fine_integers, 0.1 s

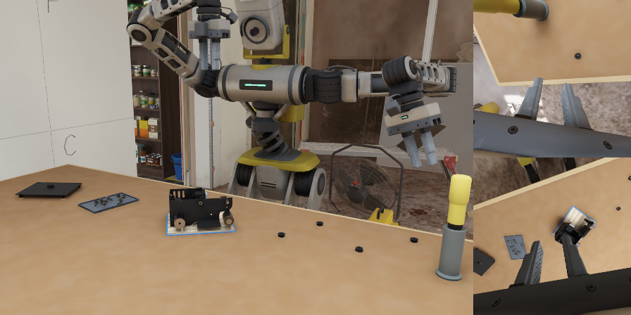R 302 -46 405, 0 0 -100, 9 100 0, 28. L 298 525 199, 6 34 -94, -44 -83 -34, 28. Base. Camera 1280 602 418, -84 -48 -23, -50 87 0
30217,-4605,40452,-1452,-31355,-9,2784,29773,52472,19855,-27077,6452,256,2761,0,0,0

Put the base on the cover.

31764,-8902,37751,-2545,-31285,-10,2784,29722,52380,15609,-24900,10341,2376,2761,-14,4,5
